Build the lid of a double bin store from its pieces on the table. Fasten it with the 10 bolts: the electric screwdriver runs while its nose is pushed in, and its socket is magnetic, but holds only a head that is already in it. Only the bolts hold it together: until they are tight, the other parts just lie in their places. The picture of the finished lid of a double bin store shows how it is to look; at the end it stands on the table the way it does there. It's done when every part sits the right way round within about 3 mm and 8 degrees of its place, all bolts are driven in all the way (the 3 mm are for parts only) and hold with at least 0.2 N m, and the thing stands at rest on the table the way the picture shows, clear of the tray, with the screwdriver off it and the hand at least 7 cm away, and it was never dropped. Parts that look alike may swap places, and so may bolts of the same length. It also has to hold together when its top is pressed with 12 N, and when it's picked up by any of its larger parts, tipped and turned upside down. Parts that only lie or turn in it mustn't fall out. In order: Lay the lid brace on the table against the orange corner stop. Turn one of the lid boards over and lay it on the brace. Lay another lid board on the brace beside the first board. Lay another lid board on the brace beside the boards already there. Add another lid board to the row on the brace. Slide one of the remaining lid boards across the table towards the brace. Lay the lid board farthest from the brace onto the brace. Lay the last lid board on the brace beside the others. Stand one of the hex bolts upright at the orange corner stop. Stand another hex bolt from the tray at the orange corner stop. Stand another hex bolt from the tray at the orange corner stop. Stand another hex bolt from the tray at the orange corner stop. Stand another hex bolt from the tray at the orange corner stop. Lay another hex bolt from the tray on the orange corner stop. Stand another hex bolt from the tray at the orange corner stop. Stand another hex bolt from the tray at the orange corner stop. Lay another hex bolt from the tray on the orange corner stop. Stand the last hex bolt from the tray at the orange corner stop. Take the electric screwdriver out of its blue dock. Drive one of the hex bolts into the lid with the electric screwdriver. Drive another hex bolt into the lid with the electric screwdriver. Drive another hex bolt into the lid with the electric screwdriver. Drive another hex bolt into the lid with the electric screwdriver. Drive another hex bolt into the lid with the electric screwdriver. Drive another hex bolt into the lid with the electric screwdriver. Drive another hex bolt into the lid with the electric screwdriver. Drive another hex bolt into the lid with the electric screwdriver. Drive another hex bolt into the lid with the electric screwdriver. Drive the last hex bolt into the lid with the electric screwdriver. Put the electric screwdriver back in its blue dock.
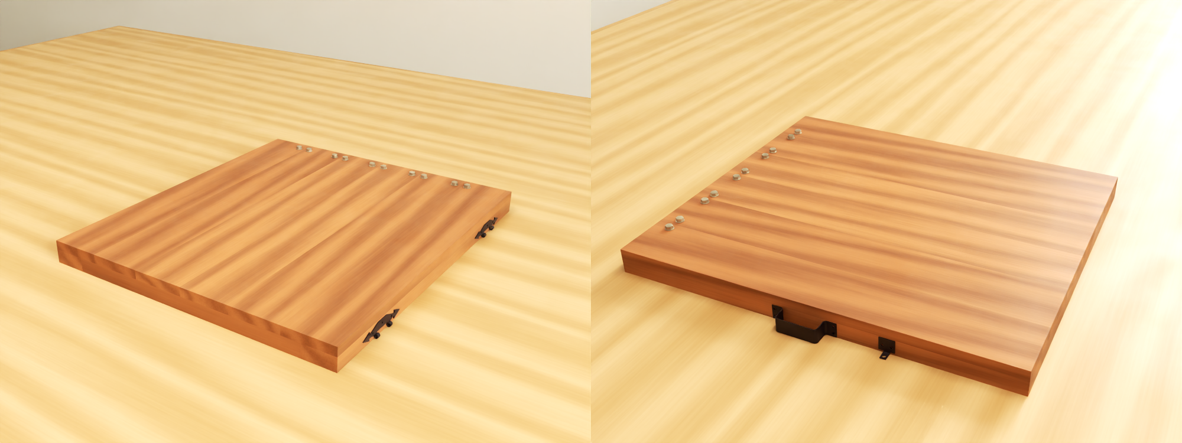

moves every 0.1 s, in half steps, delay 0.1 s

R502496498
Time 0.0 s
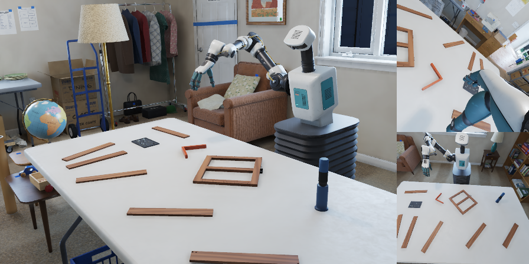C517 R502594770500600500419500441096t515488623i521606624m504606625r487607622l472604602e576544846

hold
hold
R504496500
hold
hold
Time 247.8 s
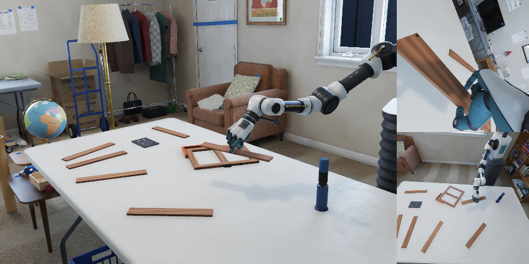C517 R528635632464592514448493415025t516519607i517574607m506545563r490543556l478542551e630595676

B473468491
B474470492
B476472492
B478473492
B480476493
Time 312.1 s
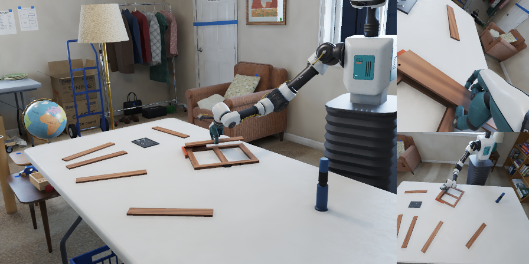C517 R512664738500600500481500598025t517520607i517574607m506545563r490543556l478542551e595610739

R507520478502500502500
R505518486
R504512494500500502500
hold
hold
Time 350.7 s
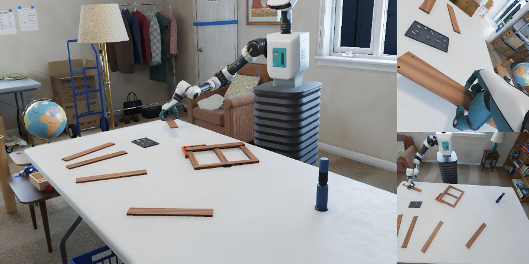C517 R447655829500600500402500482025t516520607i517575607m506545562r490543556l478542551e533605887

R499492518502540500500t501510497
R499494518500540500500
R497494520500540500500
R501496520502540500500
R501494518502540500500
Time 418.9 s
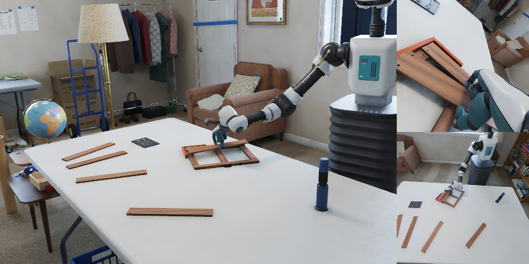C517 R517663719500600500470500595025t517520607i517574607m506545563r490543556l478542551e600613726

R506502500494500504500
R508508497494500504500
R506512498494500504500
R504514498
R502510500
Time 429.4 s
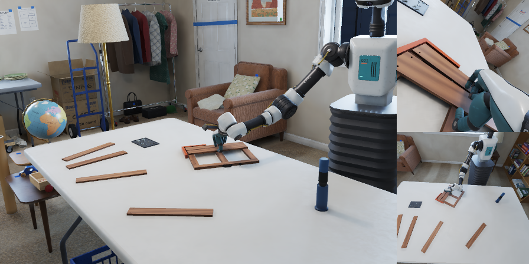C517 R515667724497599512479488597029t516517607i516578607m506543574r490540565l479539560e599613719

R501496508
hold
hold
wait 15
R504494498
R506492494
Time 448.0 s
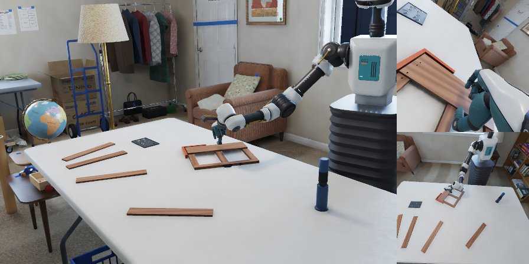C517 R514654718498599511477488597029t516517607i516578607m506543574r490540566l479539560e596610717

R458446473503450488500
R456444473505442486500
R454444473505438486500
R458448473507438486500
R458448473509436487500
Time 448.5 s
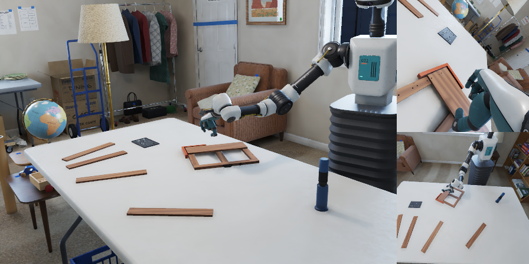C517 R502641711503599515435491576030t516516607i516578607m506543574r490540566l479539560e592605715

R460448475511436489500
R460448475511436491500
R462452474513436491500
R464454474514436493500
R466454474514438493500
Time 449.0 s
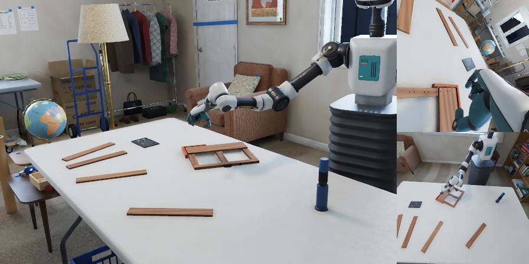C517 R491628704500596529403493524030t516516607i516578607m506543574r490540566l479539560e588600714

R464452474516438495500
R464452474516436497500
R466454474516436501500
R464454474516436503500
R464454474516438503500
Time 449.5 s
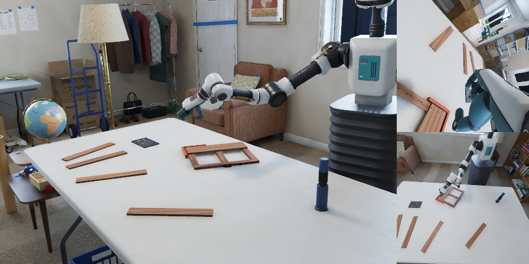C517 R481619698486592538403496474030t516516607i516578607m506543574r490540566l479539560e584593712

R466454478514438505500
R469456480513442507500
R473460484513446507500
R475464484511452507500
R477466483509456507500
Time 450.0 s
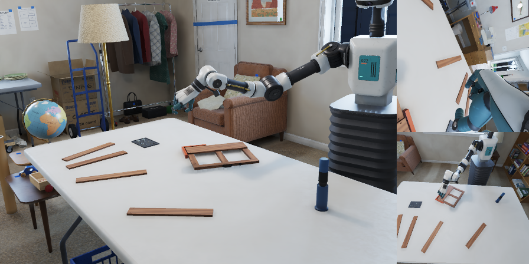C517 R471609693464586536428499431030t516516607i516578607m506543574r490540566l479539560e580585711

R479468485507462508500
R483470487506468506500
R485472489504474506500
R485474489502480504500
R489480491502488504500
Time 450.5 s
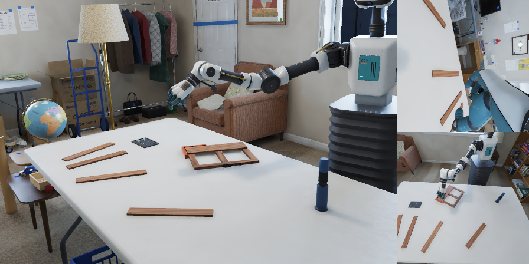C517 R465602689450582528451500413030t516516607i516578607m506543574r490540566l479539560e576574707

R495484492500494502500
hold
hold
hold
hold
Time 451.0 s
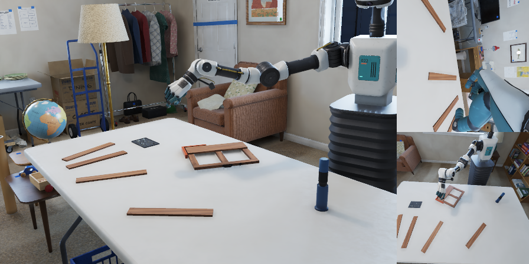C517 R463600688448581526455500411030t516516607i516578607m506543574r490540566l479539560e576569705

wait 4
R506502502
R506514502e498514498
R506530500502500500500e496536500
R506546500e494560502
R506550500e494572504
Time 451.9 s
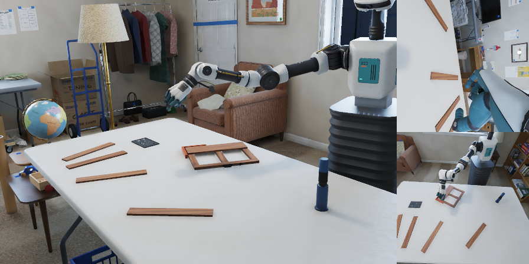C517 R463607688448581527455501411030t516516607i516578607m506543574r490540566l479539560e575576705

R506560502e493584509
R506564500e491592509
R504568502e488600507
R504570502e484608507
R502566502500498498500e480610507
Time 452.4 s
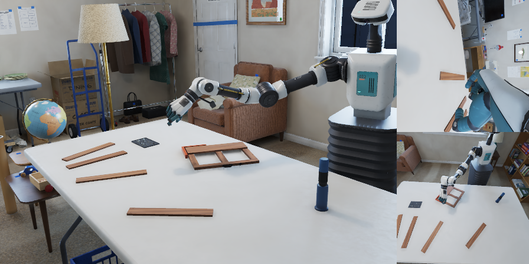C517 R463625688447581527454500411030t516516607i516578607m506543574r490540566l479539560e575598708

R502562500e476612506
R502552500e474610504
R502542500e472604504
R500528502e472592504
R500514502e472574502
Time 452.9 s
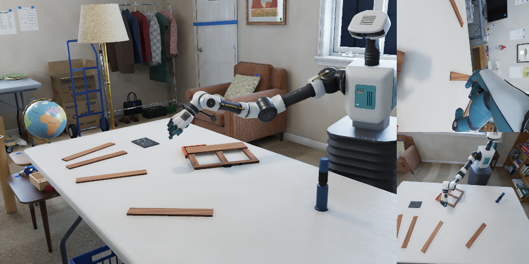C517 R463639688447581527455500411030t516516607i516578607m506543574r490540566l479539560e574616711

R502498502498500498500e476552500
Re482532497
hold
hold
R504492502
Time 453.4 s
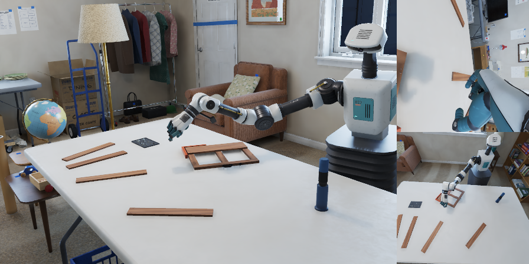C517 R463639688448581526455500411030t516516607i516578607m506543574r490540566l479539560e572623712

hold
hold
hold
hold
B499499501
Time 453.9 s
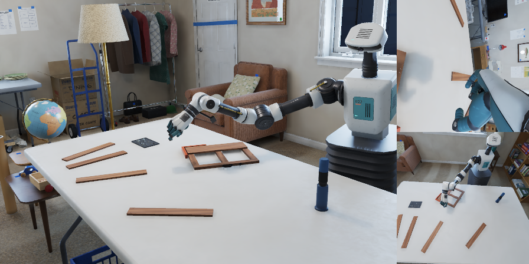C517 R463639688448581526455500411030t516516607i516578607m506543574r490540566l479539560e572622712

B498496503
B496493505
B494490507
B492487509
B490484512
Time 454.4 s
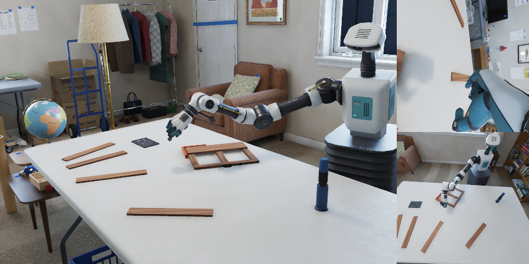C517 R462639687447581525457500410030t516516607i516578607m506543574r490540566l479539560e570622714

B488482514
B486479516
B485476518
B484474520
B482471521
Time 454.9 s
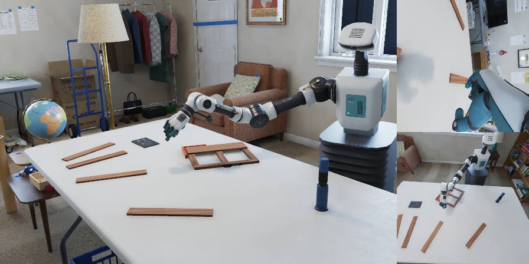C517 R458639686446581522462500407030t516516607i516578607m506543574r490540566l479539560e564622719

B480469522
B479466525
B479465526
B477463527
B476462528
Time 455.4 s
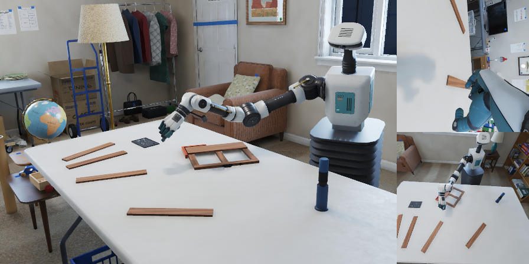C517 R452639684444581517471500404030t516516607i516578607m506543574r490540566l479539560e555622727

B475460530
B475458531
B474457532
B474457532
B474457532
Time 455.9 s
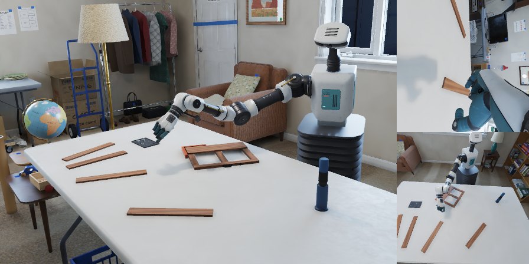C517 R445639681443581510482500402030t516516607i516578607m506543574r490540566l479539560e543622735

B473456532
B473455533
B473455533
B473456532
B473457532
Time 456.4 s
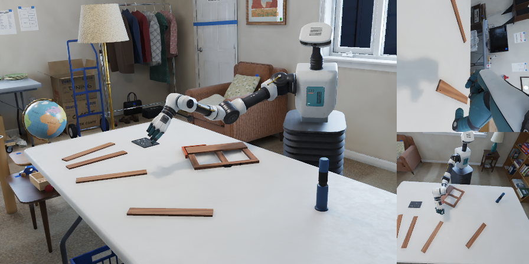C517 R438639677442581503494500400030t516516607i516578607m506543574r490540566l479539560e529622742

B474457532
B475458531
B475460530
B476460529
B477462528
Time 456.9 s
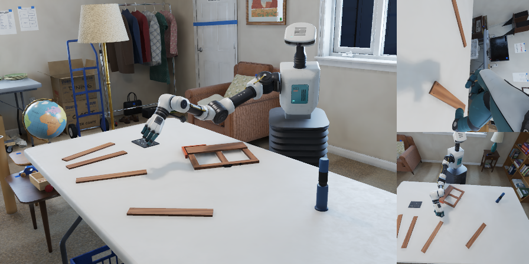C517 R433639672442581497506500400030t516516607i516578607m506543574r490540566l479539560e515622747

B477463527
B479466525
B480467524
B481470523
B482472521
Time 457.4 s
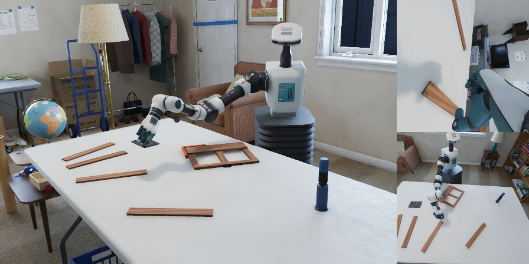C517 R428639667442581491515500401030t516516607i516578607m506543574r490540566l479539560e503622750

B484475519
B486477517
B487479515
B489482513
B491486511
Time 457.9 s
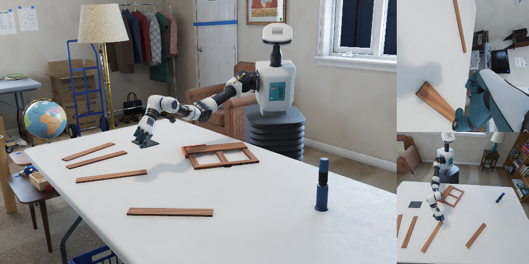C517 R426639664443581488521500402030t516516607i516578607m506543574r490540566l479539560e495623751

B493488509
B494491507
B496494504
hold
hold
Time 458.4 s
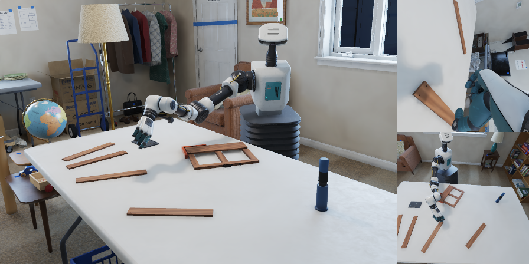C517 R425639663443581486523500403030t516516607i516578607m506543574r490540566l479539560e492623752

hold
hold
hold
hold
hold
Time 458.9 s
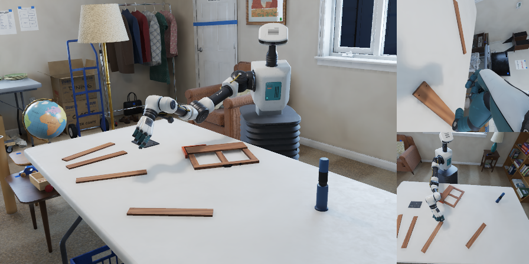C517 R425639663443581486523500403030t516516607i516578607m506543574r490540566l479539560e492622752

hold
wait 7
R502502504
R504514502
R504528502
R506542502
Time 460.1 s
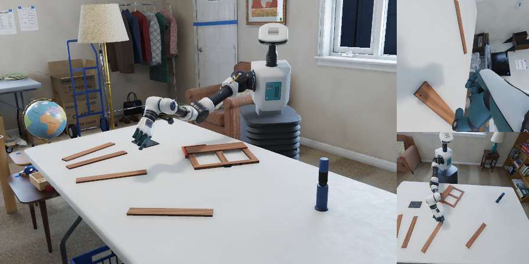C517 R425642663443581486523500403030t516516607i516578607m506543574r490540566l479539560e492624752

R506546504
R506546504
R504538504
R504530504
R504522502500500502500
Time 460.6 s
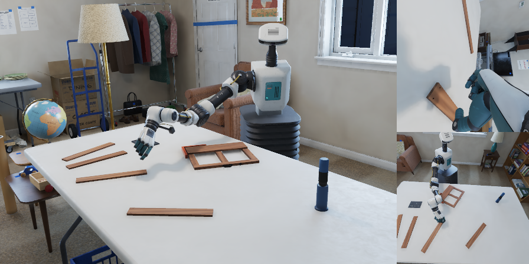C517 R426654663443581486523500403030t516516607i516578607m506543574r490540566l479539560e493628755

R504516502
R504510502
hold
hold
hold
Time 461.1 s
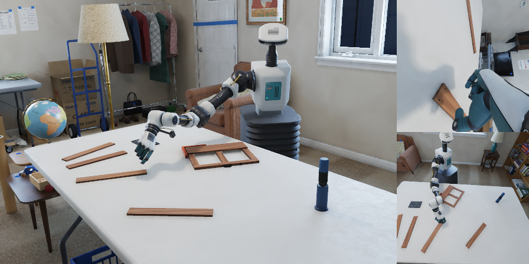C517 R426657663443581487523500403030t516516607i516578607m506543574r490540566l479539560e494630755

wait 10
R502500504
R502514504
R504530506500498500500
R506542506
R506546506
R504542506
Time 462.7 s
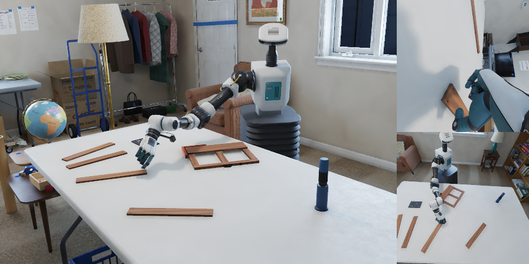C517 R426665663443581486524500403030t516516607i516578607m506543574r490540566l479539560e495632756

R504534506
R504524504
R504514504
hold
R502502504
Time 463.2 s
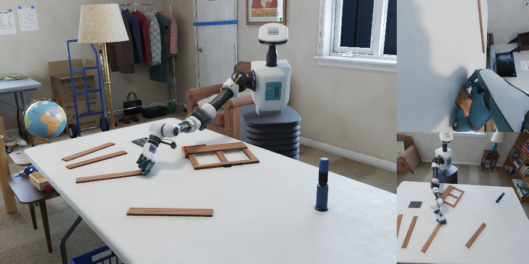C517 R426671664443581486524500403030t515516607i516579607m506543574r490540566l479539560e496634756

hold
Rt502499500i500500501
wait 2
Rt502499500
Rt502502500i500497501
Rt501504499i500496499l500500499
Rt501509499i501492498m500500497r500500497l501500497
R502500504t501513497i502488496
Rm500500497r500500497
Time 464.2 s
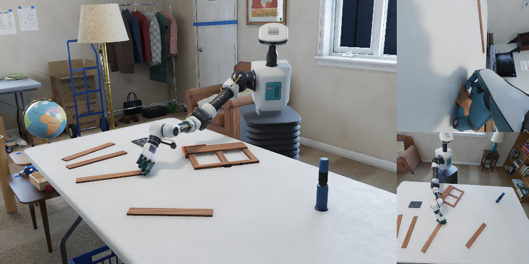C517 R426671663443581486524500403024t515520606i516575606m506543572r490540563l479539557e496634756

R504498504500500500500m500500497r500500497l501500497
Rt502510498i502489498m500500497
Rm500500497r500500497
Rm500500497r500500497l500500498
Ri501490497m500500497l500500498
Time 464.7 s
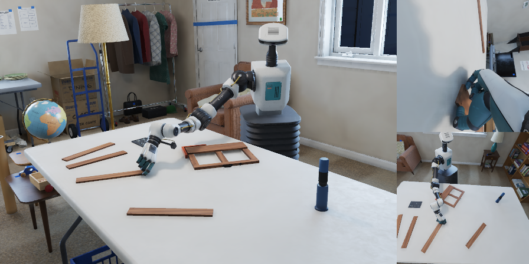C517 R426671663443581486524500403024t515520607i517575607m506543567r490540560l480539554e495634756

Rm500500497r500501497
Rm500500497l500501499
R502498504m500501498l500501499
Rm500501498r499501499
Rm500501499l500501499
Rm500501499r499501499
Rr500502499
Rl500501499
hold
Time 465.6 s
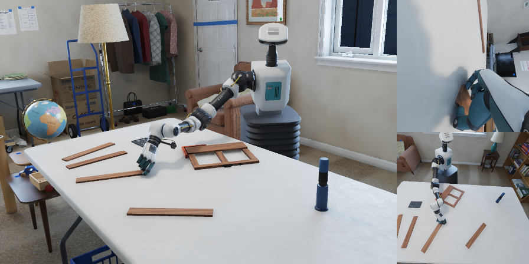C517 R426671663443581486524500403025t515520607i516575607m506545562r490543556l478541551e496634756

R504498504500502500500
R510496505500508500500
R516496507500514500500
R524494506500522500500
R529492508500526500500
R535492508498528500500
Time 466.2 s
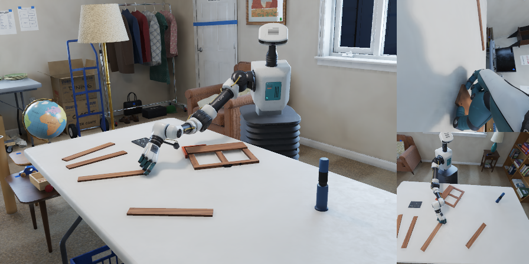C517 R429671664442581492513500401025t515520607i516574607m506545562r490543556l478542550e498638758

R535494510500530502500t502511497
R533494510500530502500
R531494508500530500500
R531494508500530500500
R533494508500530500500
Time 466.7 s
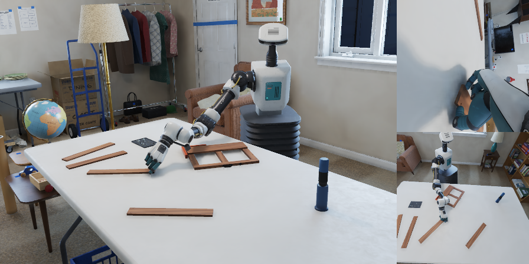C517 R437670667442581507488500401025t516520607i516574607m506545562r490543556l478542550e503644757

R533494508500530500500
R531494508500530502500
R533494508500530502500
R535496508500530500500
R535496510500530500500
